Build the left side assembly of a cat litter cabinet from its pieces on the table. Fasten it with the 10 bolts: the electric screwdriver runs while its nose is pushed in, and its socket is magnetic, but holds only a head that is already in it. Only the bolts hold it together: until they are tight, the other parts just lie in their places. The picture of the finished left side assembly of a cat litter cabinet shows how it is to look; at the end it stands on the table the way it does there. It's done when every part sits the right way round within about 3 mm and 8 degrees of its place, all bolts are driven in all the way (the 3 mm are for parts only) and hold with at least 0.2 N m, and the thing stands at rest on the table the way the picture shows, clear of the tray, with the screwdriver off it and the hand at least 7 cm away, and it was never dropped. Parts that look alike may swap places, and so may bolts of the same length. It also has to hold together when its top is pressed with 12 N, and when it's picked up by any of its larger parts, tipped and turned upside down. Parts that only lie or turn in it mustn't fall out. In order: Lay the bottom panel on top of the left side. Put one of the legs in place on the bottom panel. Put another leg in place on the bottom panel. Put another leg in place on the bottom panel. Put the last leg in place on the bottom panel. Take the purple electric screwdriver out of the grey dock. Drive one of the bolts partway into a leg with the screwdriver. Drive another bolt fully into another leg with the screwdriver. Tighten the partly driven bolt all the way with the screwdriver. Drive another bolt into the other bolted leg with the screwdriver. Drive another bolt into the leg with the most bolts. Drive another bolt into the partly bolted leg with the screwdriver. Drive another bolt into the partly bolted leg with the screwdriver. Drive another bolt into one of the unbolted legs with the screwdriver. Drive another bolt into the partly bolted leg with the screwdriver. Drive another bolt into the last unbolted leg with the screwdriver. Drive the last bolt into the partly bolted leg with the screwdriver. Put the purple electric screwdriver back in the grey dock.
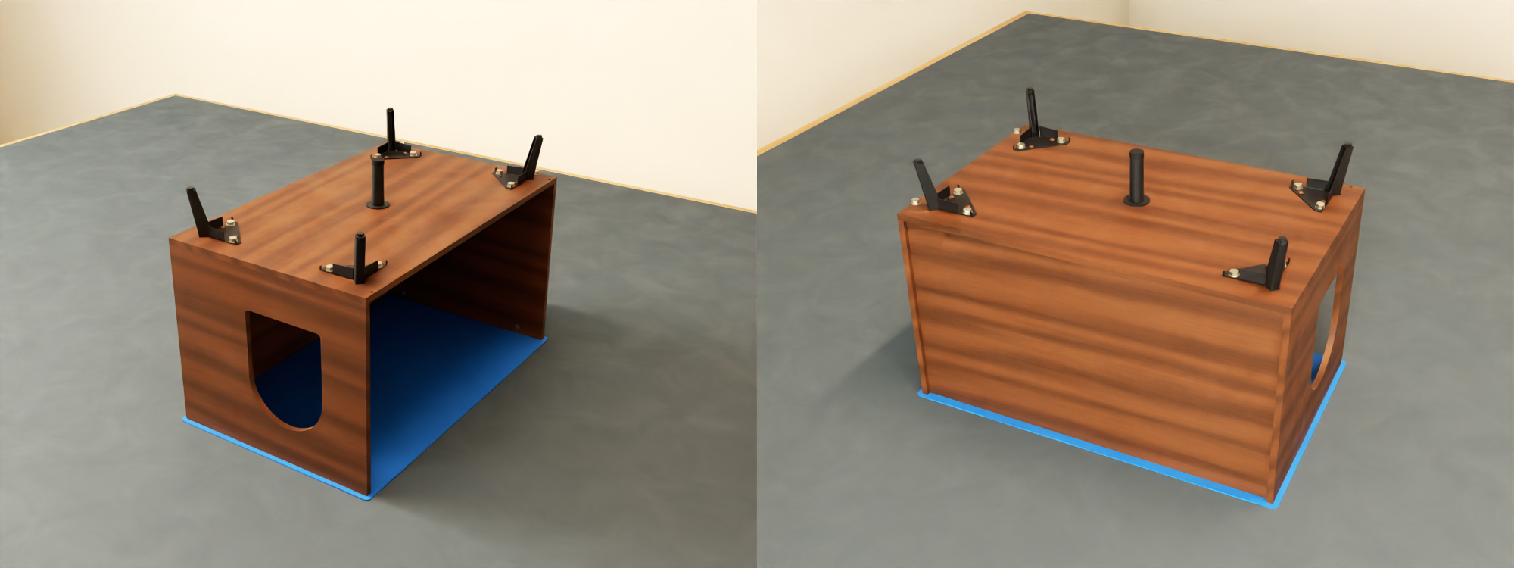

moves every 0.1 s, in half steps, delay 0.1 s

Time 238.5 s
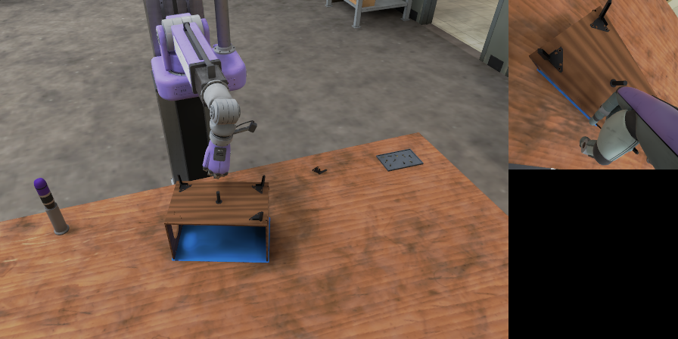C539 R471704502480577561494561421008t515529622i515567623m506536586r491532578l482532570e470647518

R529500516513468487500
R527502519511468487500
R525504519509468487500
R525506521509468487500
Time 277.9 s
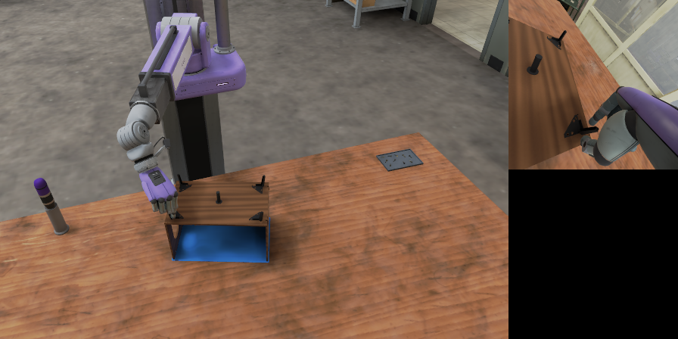C539 R437707460497600495565498424005t515530622i516566623m507534581r491529574l482531566e420655506

Rm500501503l500501502
Rm500501502r500501502l500501502
Rl500500502
hold
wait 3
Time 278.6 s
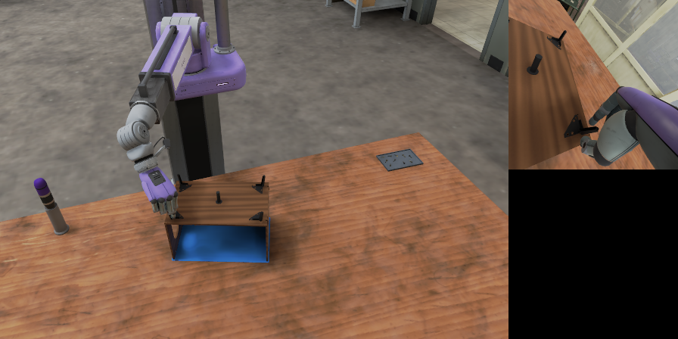C539 R437707460497600495565498424007t515529622i516566623m506536587r492531578l482532570e420655506

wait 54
R500494502
R500486504
R500478504
R500478502
R500484502
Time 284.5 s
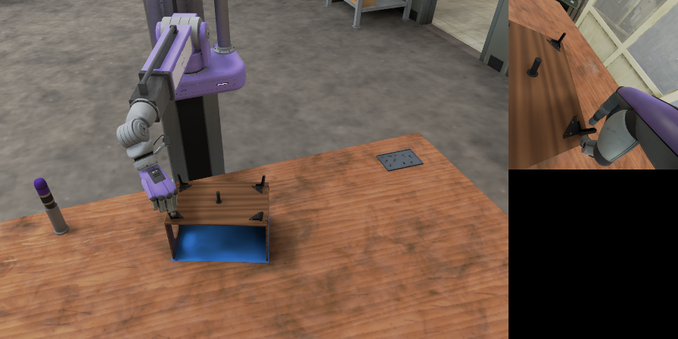C539 R437704460497600495565498424007t515529622i516566623m506536587r492531578l482532570e420652507

R500490500
hold
hold
hold
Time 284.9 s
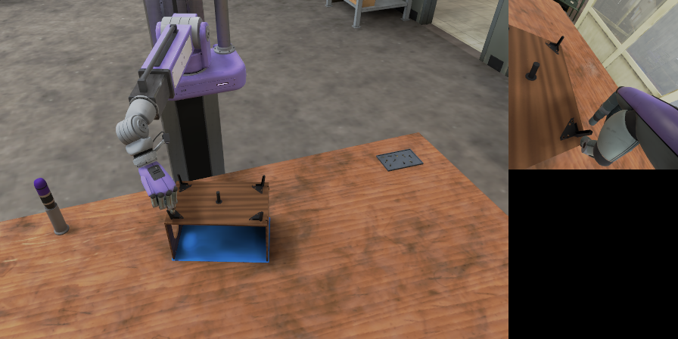C539 R437702460497600495565498424007t515529622i516566623m506536587r492531578l482532570e420651506

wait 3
Ri500501500
Rt500494502i500508501m500503507r499501502
Rt500481503i500521500m498515522r498506518l499503509
Rt500470502i503530498m498544535r496530539l496516527
Rt500468499i504527496m498555530r497556541l491545534
Rt500477497i505519496m500548515r498566524l491561521
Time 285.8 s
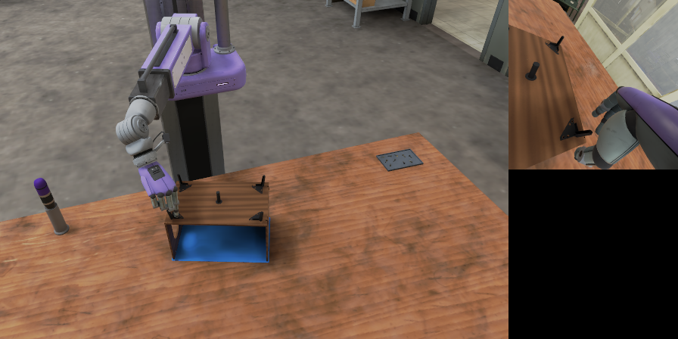C539 R437702460497600495565498424066t515503624i518594621m504572621r488556615l478547596e420651506

Rm501528502r500542506l491553504
Ri502504499m500516499r500520497l498529494
Rm500509499r500510497l500512495
Rt500499500
